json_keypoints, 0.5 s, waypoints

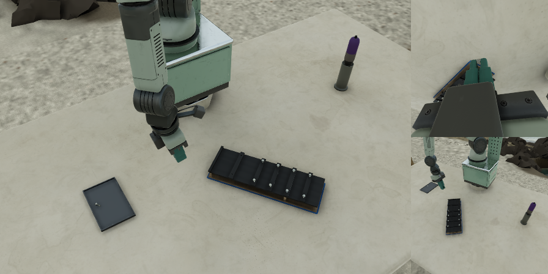R 308 -190 102, 1 22 -98, -100 7 0, 6. Camera 944 -500 898, -59 36 -72, 53 85 -1
{"arm": {"points": [306.0, -216.1, 218.8, 320.5, -190.7, 101.7, 294.6, -188.7, 101.8]}}

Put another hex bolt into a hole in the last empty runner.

{"arm": {"points": [324.7, -52.3, 214.7, 340.5, -67.4, 96.3, 321.7, -74.0, 96.3]}}
